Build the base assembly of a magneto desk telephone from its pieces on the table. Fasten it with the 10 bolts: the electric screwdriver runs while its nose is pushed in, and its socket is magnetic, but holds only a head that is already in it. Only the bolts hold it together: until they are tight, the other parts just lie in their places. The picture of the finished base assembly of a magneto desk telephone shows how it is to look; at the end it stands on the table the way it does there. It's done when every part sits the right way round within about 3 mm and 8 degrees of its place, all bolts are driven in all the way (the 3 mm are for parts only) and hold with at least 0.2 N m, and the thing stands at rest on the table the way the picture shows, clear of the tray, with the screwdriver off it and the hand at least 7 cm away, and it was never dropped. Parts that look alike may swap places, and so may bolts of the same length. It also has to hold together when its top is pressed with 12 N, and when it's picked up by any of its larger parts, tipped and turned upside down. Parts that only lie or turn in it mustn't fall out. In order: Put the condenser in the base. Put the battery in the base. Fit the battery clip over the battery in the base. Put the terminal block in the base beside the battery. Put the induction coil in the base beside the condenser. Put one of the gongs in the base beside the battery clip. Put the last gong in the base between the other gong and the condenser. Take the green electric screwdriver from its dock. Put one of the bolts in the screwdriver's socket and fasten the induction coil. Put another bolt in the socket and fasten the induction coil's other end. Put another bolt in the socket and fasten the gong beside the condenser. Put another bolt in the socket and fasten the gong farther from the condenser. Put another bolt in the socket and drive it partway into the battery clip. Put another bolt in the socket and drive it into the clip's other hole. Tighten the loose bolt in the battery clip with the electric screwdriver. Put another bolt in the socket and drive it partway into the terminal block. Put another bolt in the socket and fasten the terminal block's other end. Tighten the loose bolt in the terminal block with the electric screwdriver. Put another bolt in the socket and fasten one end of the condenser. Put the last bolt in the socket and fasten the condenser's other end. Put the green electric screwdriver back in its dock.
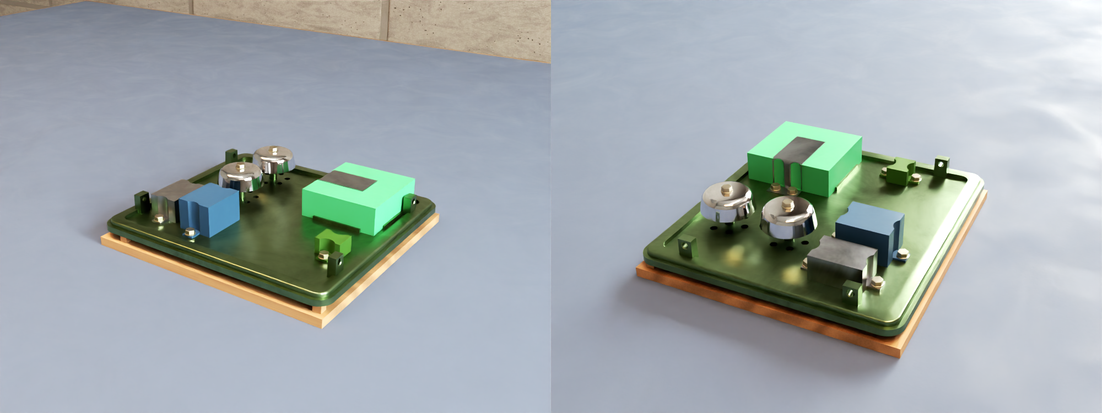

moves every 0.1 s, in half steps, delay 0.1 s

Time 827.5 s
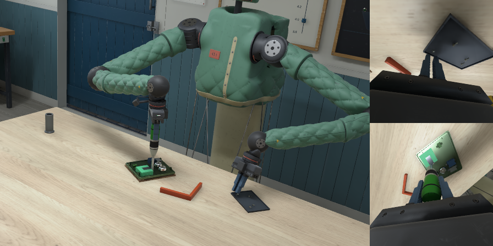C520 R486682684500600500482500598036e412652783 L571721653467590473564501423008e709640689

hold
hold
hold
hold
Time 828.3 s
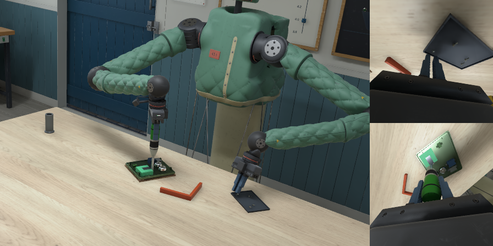C520 R486682684500600500482500598036e412652783 L571721653467590473564501423008e709640689

hold
hold
hold
hold
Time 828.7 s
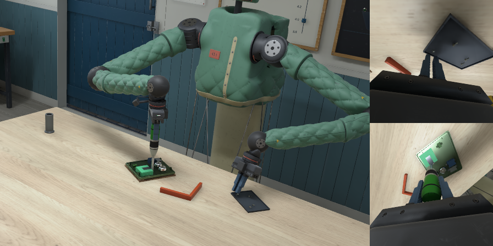C520 R486682684500600500482500598036e412652783 L571721653467590473564501423008e709640689

hold
hold
R500502504
R500506504
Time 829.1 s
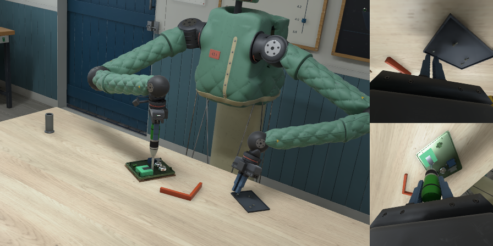C520 R486682684500600500482500598036e412652783 L571721653467590473564501423008e709640689

R499506503
R499506503
R501506502
R501508502
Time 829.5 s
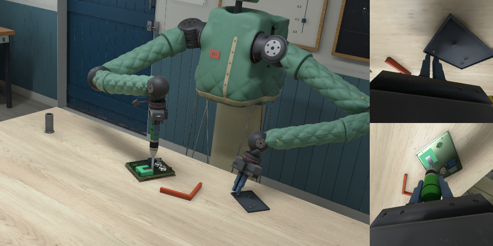C520 R486683684500600500482500598036e412652784 L571721653467590473564501423008e709640689

hold
R500508504
hold
hold
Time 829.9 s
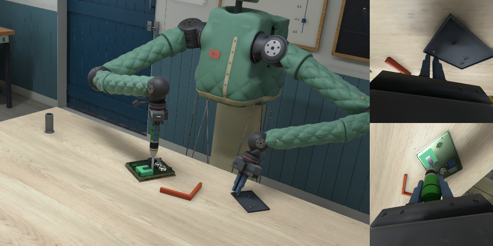C520 R486683684500600500482500598036e412652783 L571721653467590473564501423008e709640689

R499508503
hold
R499510503
hold
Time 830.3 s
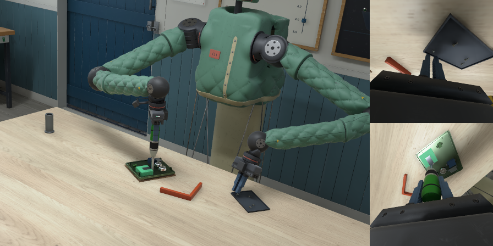C520 R486684684500600500482500598036e412652784 L571721653467590473564501423008e709640689

hold
hold
hold
hold
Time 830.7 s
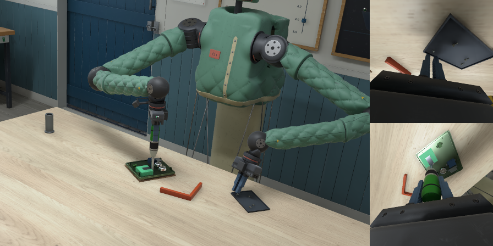C520 R486684684500600500482500598036e412652784 L571721653467590473564501423008e709640689

hold
hold
hold
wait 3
Re512522497
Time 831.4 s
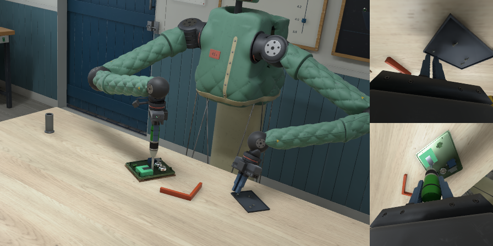C520 R486684684500600500482500598036e412652784 L571721653467590473564501423008e709640689

hold
hold
hold
R501492504e494476491
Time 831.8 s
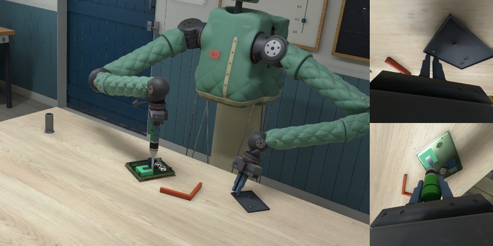C520 R486684684500600500482500598036e413654784 L571721653467590473564501423008e709640689

R501468502e480436482
R501464502e482434481
R501472502
hold
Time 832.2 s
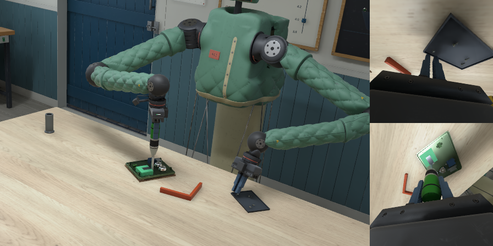C520 R486680683500600501482499598036e410645782 L571721653467591473564501423008e709641689

hold
hold
hold
hold
hold
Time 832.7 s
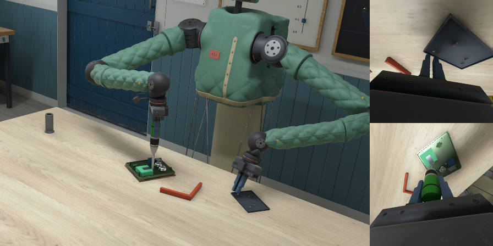C520 R486679683500600500482500598036e410644782 L571721653467590473564501423008e709640689

hold
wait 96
L501498502
L501504502500502500500
L501508502500504500500
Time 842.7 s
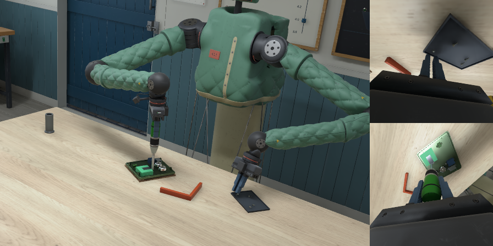C520 R486679683500600500482500598036e410644782 L571721653467590473564501423008e709640689

L501510502
L501510502
L501508502
L501508502
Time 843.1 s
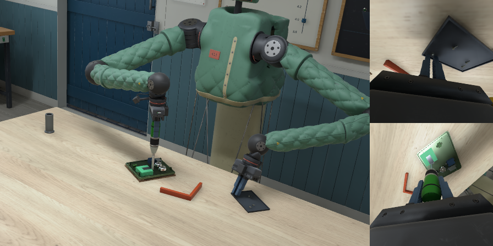C520 R486679683500600500482500598036e410644782 L571724652466591474562501422008e709641689

hold
L499496503
hold
hold
hold
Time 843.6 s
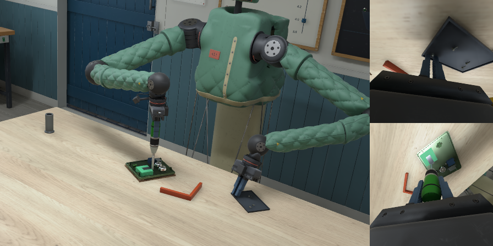C520 R486679683500600500482500598036e410644782 L571724652466590474562501422008e709641689

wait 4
L501498502500500500503
L499498503500500500503
L499498503500500500503
L499498503500500500497
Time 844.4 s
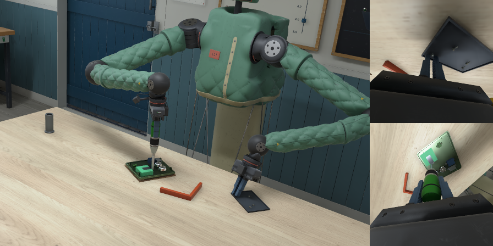C520 R486679683500600500482500598036e410644782 L571724652466591474562501422009e709641689

hold
hold
hold
L501498502498500501497
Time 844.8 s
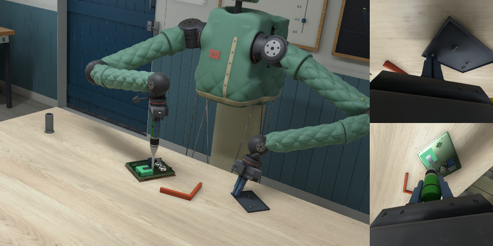C520 R486679683500600500482500598036e410644782 L571724652466591474562501422003e709641689

hold
L499498503500500500504
hold
hold
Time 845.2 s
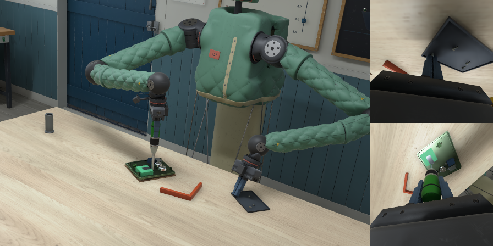C520 R486679683500600500482500598036e410644782 L571724652466590474562501422002e709641689

L501498502
L501498502500500500495
hold
hold
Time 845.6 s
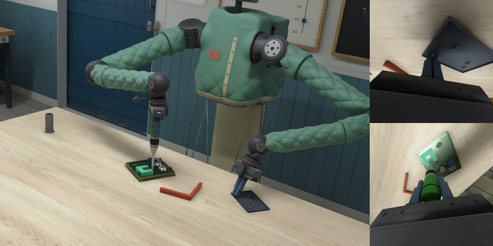C520 R486679683500600500482500598036e410644782 L571724652466590474562501422002e709641689

hold
hold
hold
hold
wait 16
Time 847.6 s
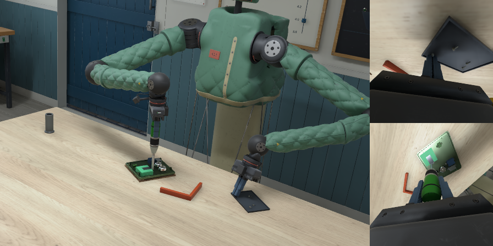C520 R486679683500600500482500598036e410644782 L571724652466590474562501422002e709641689

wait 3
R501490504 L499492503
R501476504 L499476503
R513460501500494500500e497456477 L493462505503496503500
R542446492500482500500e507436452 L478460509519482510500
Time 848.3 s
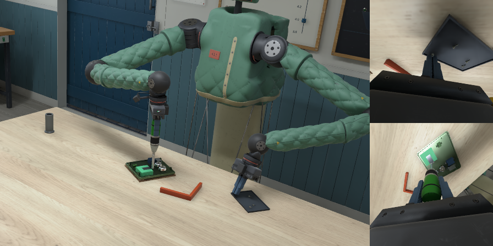C520 R486677683500600500482500598036e410644782 L571722652466591474562501422002e709641689

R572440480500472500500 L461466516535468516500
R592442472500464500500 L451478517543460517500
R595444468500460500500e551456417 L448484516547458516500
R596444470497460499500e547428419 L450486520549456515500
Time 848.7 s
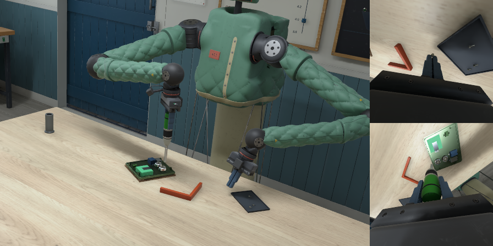C520 R501666679500600501461499592036e414633770 L563716655461591488577525442002e707643688

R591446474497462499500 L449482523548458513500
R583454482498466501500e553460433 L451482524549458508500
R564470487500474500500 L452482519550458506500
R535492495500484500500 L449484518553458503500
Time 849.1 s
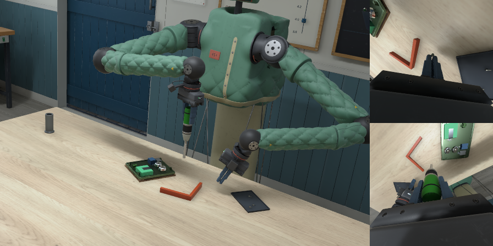C520 R519657673500600500439500579036e423621755 L553714659455589507587546480003e700652686

R511510500 L447486519554460500500
L447484517553460498500
R499498503 L450484516552462496500
L452482515553464492500
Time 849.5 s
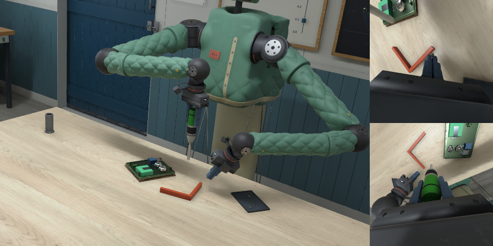C520 R522659672500600500435500576036e426621752 L542711662450582527586545524002e691661684

L453482517554466489500
L452484519555466487500
L450484525552468485500
L447486530544476487500
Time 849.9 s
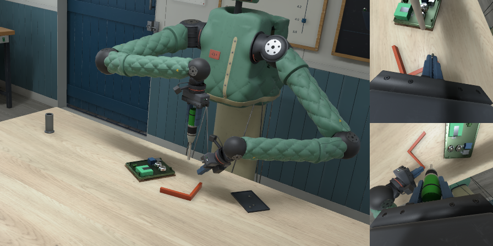C520 R522659672500600500435500576036e427621752 L532708665447572544578521558002e681669683

L449490533532482489500
L464494529517490493500
L478496522
hold
